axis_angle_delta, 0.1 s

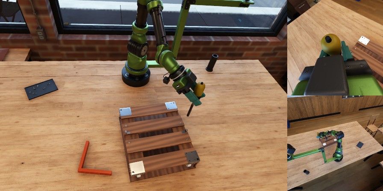R 374 211 224, 49 66 -57, 80 -60 -1, 40. Camera 837 -120 778, -66 14 -74, 12 99 8

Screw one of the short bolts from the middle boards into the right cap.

position: 1.9 -2.7 -0.2; rotation: 0.00 0.00 -1.00 6.0; gripper: 2.4
